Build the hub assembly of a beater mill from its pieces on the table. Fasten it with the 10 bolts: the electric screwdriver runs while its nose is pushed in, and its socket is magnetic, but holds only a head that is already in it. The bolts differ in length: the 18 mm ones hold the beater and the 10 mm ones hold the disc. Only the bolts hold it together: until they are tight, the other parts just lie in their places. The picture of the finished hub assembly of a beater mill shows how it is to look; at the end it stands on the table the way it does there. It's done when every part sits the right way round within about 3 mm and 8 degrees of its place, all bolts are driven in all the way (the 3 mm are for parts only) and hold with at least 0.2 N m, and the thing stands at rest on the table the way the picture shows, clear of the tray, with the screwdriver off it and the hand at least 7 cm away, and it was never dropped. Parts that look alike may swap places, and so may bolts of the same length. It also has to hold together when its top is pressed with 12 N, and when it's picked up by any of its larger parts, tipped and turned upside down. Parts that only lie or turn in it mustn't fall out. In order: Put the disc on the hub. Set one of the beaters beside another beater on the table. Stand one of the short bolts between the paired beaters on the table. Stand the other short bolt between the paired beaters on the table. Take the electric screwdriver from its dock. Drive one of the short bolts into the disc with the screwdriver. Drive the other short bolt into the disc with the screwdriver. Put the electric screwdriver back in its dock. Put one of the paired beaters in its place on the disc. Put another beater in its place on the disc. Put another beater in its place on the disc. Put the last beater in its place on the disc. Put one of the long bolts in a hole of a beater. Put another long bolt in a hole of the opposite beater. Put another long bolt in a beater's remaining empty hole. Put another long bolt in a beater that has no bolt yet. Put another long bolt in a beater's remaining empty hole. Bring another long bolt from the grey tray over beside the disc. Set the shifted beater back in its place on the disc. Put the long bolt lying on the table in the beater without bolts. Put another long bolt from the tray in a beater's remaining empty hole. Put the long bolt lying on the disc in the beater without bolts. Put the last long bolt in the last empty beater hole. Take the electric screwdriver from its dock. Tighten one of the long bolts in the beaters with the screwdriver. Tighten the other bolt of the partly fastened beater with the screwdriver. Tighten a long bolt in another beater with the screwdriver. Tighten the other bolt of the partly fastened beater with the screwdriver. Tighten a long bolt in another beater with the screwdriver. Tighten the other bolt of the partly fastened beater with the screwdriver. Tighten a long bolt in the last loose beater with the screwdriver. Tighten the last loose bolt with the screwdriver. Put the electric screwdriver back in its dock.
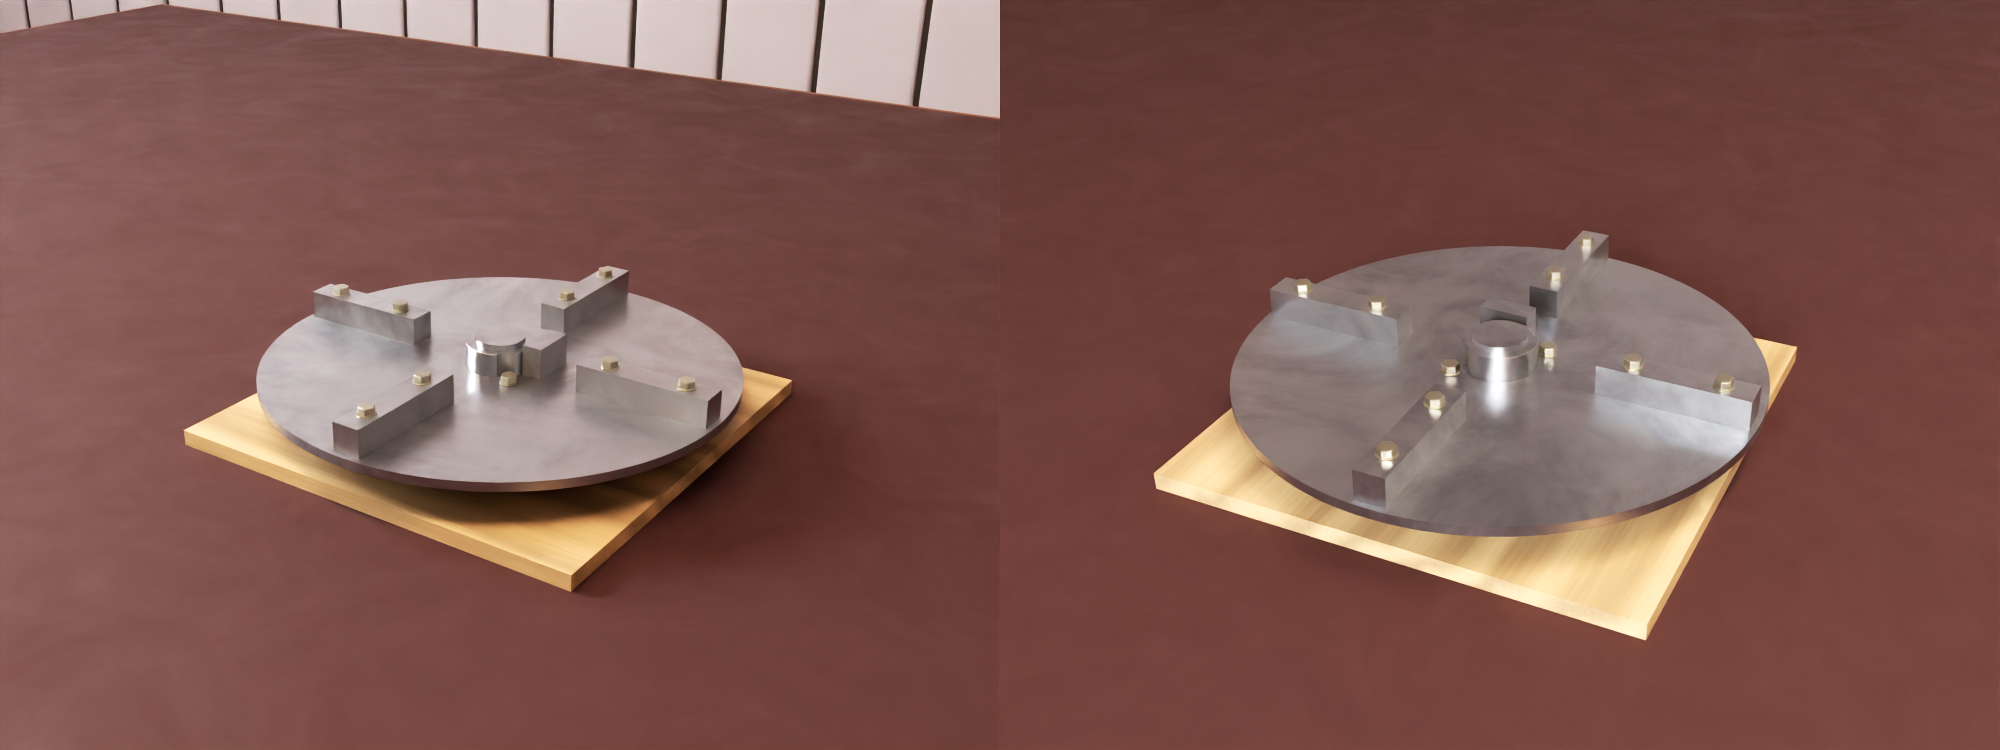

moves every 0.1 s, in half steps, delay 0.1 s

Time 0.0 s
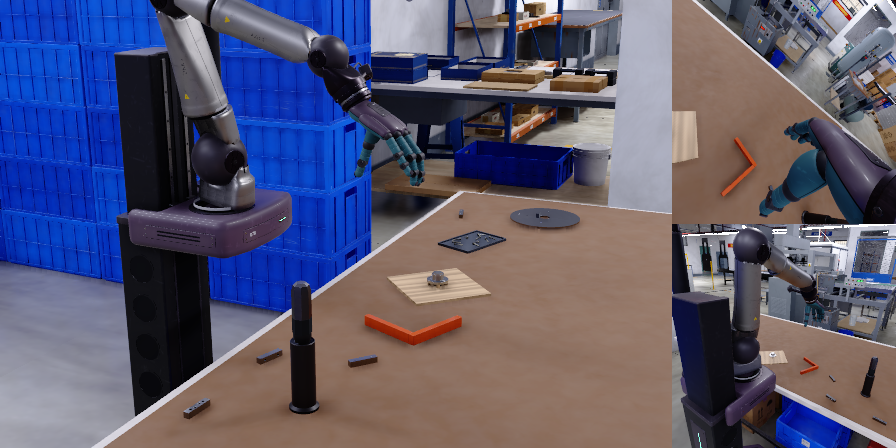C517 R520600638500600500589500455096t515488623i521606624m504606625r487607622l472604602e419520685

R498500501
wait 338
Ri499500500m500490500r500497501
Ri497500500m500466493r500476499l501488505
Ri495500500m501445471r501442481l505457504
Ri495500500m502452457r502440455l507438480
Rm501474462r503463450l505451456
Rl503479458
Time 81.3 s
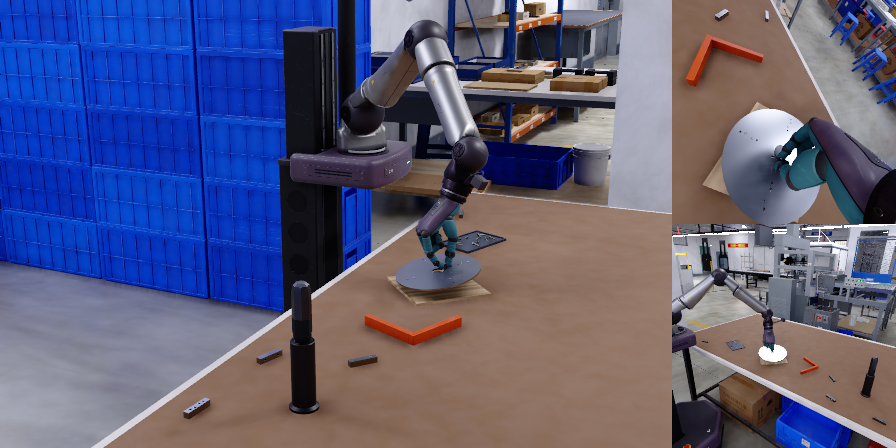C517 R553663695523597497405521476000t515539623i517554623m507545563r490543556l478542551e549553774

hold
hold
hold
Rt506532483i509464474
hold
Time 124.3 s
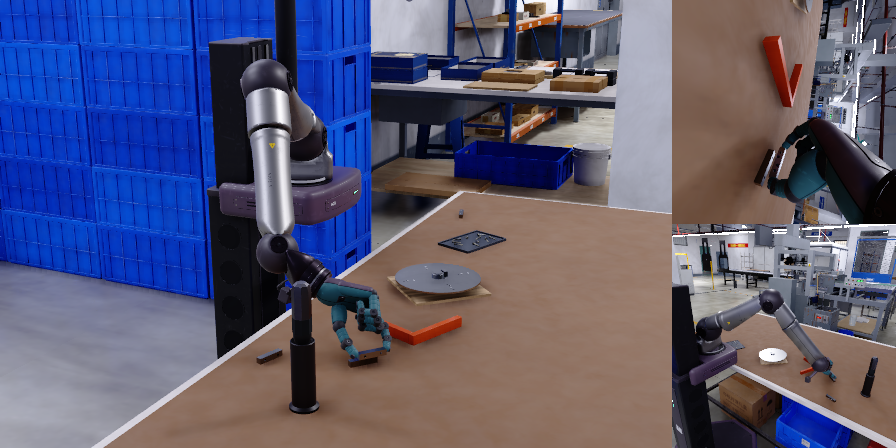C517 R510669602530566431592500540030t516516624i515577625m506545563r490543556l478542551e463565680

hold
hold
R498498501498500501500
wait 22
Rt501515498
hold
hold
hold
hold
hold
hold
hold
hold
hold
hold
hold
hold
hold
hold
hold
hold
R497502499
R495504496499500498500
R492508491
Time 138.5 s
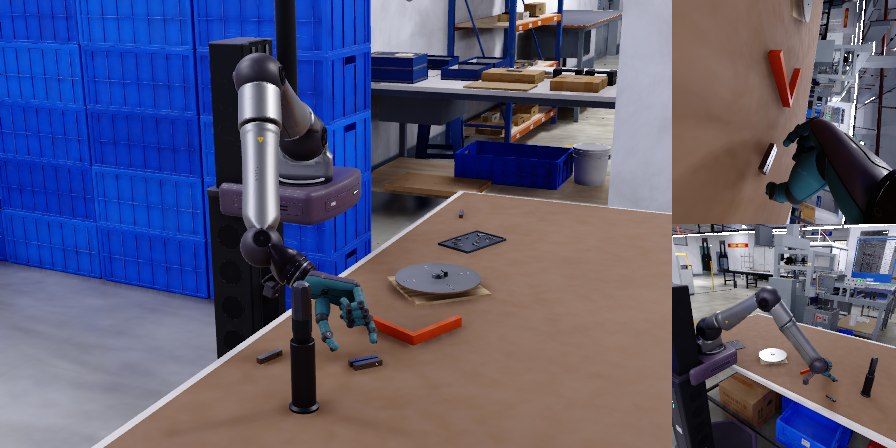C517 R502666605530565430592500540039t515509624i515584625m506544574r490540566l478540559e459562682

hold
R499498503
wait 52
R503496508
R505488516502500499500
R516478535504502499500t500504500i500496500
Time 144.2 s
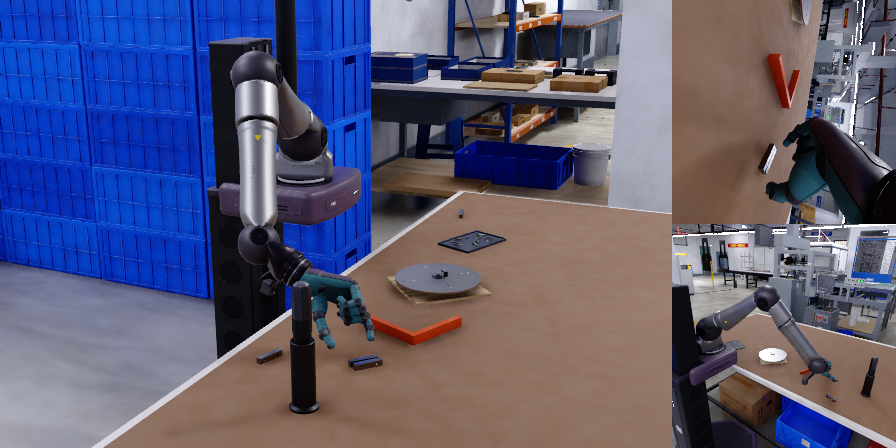C517 R501666606530565430592500540039t515509624i515584625m506544574r490540566l479539560e458561683

R528470561508504502500t501519498i502482498m500500498r500500498l500501498
R541470583511506505500t502530495i503471495m500500497r500500497l500500497
R548472598514508507500t504542486i505460485m500500497r500500497l501500497
R551478603517510508500t502529490i503474490m500500497r500500497l501501497e527434549
R552480605519510507500t498480505i497521506m500500502r500500502l500500502
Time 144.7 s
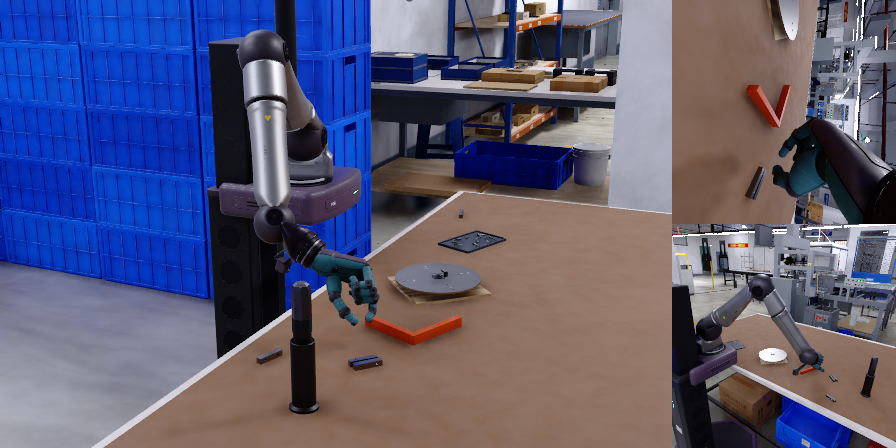C517 R508661619526569433593500536000t517539619i518553620m506544571r490540563l479539557e462550690

R554484608519510507500t498480506i497520507m500500502r500500502l500500502
R556484611519510507500l500499503
R556486614519512507500t500496501i499503501m500500502r500500502l500500502
R554488611519510504500e526458550
R553490609519510504500t500506500i500497500r500500501
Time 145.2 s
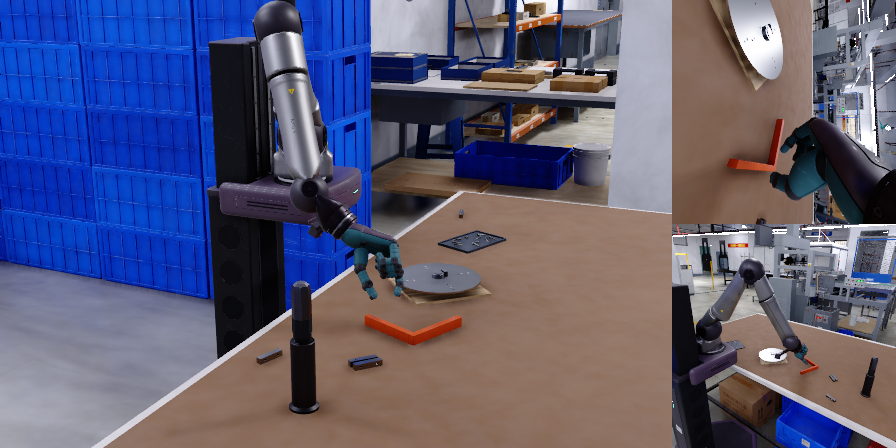C517 R520657643517579442596500528019t515523624i515571626m506544573r490540565l479539559e469537702

R553490606519510504500t500511498i501492498m500500499r500500499l500500499
R554492608518510505500t501521495i502482495m500500497r500500497l500500497
R553492606518510505500t503530488i504472488
R550494606518510502500t503526489i504476489m500500497r500500497l501500497e525476538
R550496606518510502500t503522489i504480490m500500497r500500497l501501498
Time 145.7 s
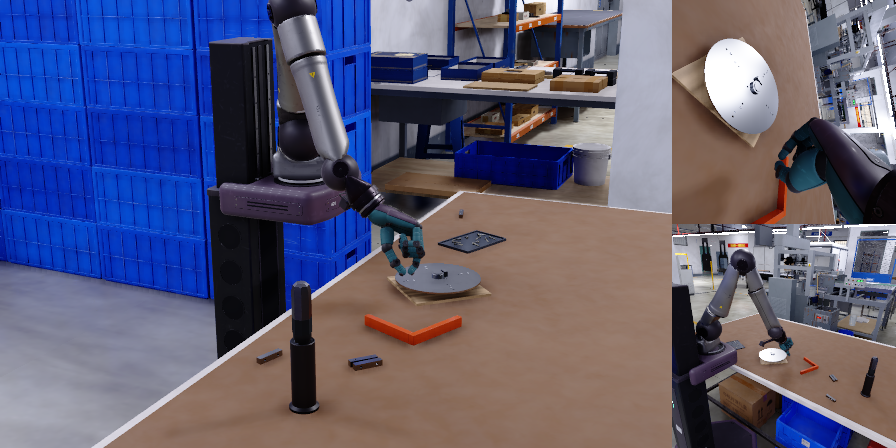C517 R531656667510587452598500520000t516543620i517553621m507543571r490540564l479539557e475530712

R552496605518510502500t502519491i503482492m500500497r500500497l501501498
R553496602518510502500t503523487i504478488m500500497r500500497l500500498
R553496602518510502500t503521490i504480490m500500497r500500497l500500498
R551500603518510502500t503523489i503477488m500500497l500500498
R549500604518510502500t504521490i504478489m500500497r500501497l500501498
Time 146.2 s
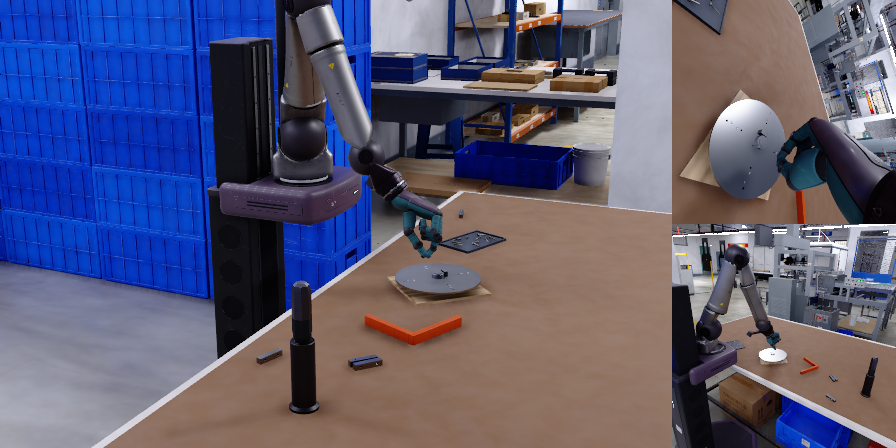C517 R543655691505593465599500512000t515545620i517553622m507544567r490540559l479540554e483526721

R549502604518510502500t505526485i506473484m500500497l500501498
R549502604520510501500t504525486i505474485m500501498
R552502605519510500500t504523489i505476488r499501499l500501499
R552502605519512500500t503521490i504478489m500501499r499502499
R553504606519512500500t504519491i504479490
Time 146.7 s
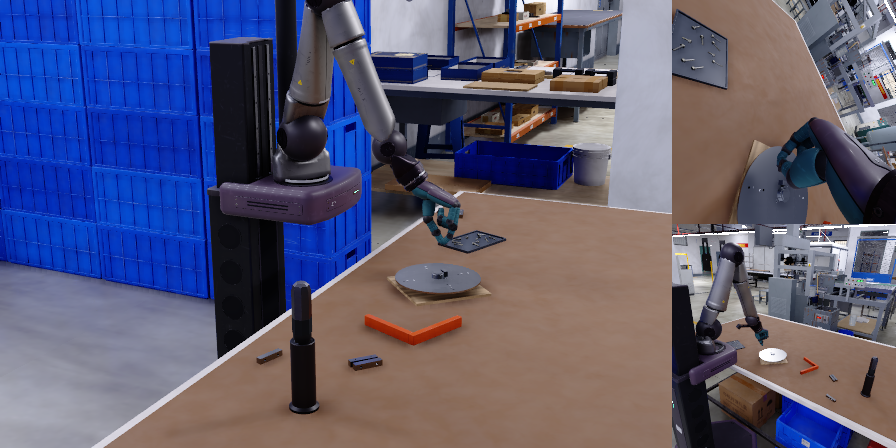C517 R555656714501598478600500505000t515546621i517554623m507544563r490541556l478541551e493524730

R552506605519510500500t503516492i503481491
R549506604519510500500t500491503i499503502m499499512r500498510l501497509
R544508596519510500500
R536508584516508499500
R530512567513506498500i499502501m500500502l500500502
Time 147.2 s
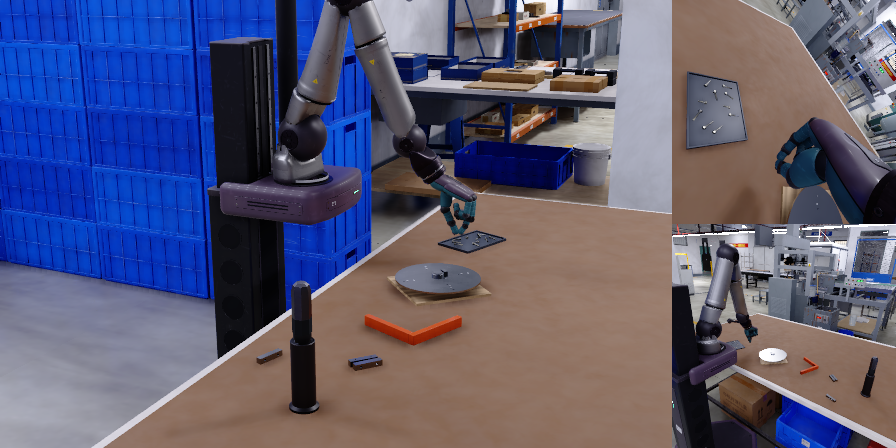C517 R566657738500600492600500496000t515540623i517556625m506543572r490540563l479539558e505524740

R524512551509506499500
R518514538506504498500
R510514529
R506512520m500500501
R503510512
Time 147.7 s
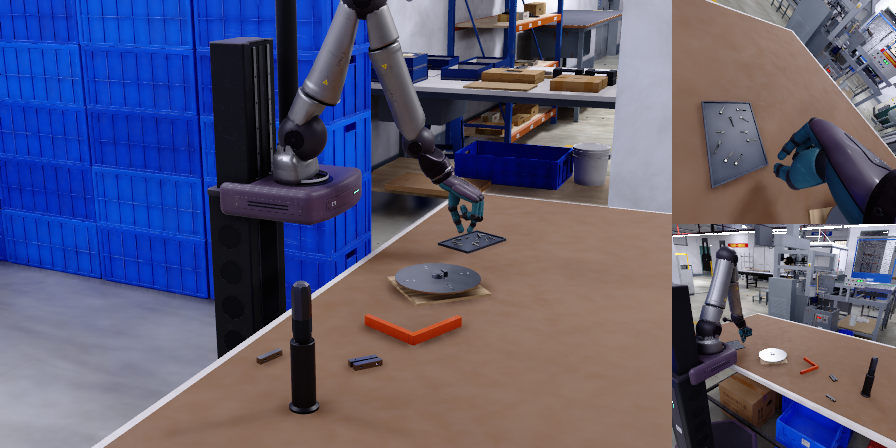C517 R572660750500600499600500492000t515537624i516558626m506543574r490540566l479539560e513527744

R502506506
hold
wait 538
Rt500498501i500503501
Rt500487502i499516502
Rt500470502i499533501
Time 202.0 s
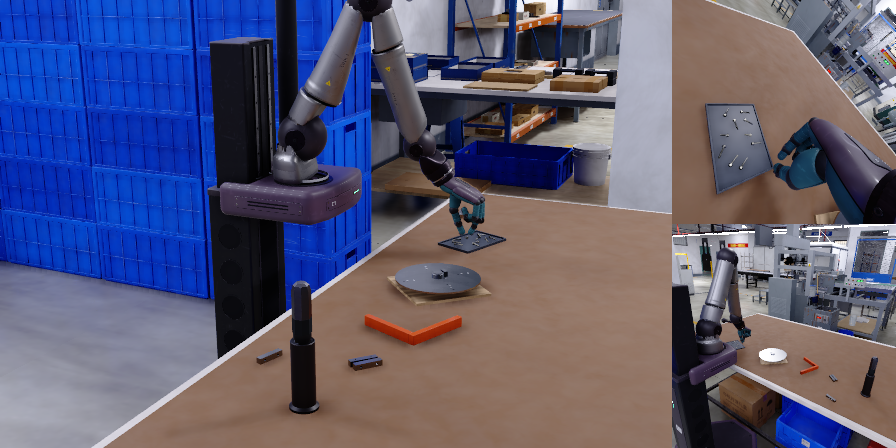C517 R573662752500600499600500492000t515536624i516558626m506543575r490540566l479539560e515528745

Rt500459499i499540498
Rt500464497i500532496
hold
hold
hold
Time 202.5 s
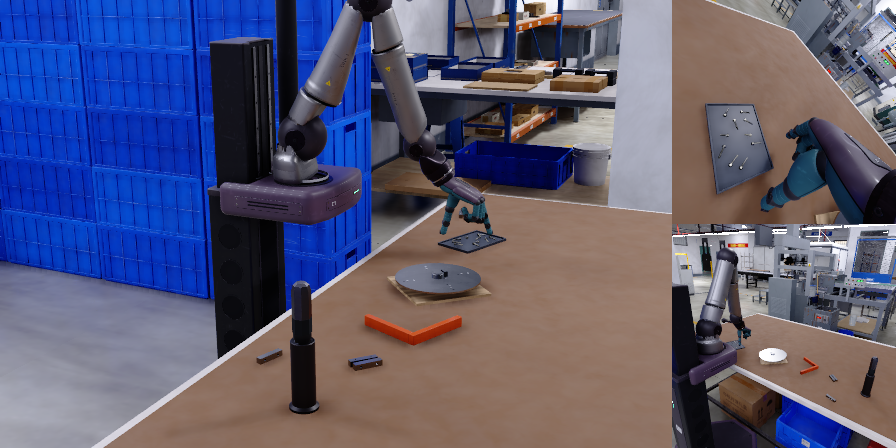C517 R573662752500600499600500492067t515490624i515603625m506543575r490540566l479539560e515528745

hold
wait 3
Rt500510501i500495501
Rt500516500i500488501
Rt500515498i500488500
Rt500512493
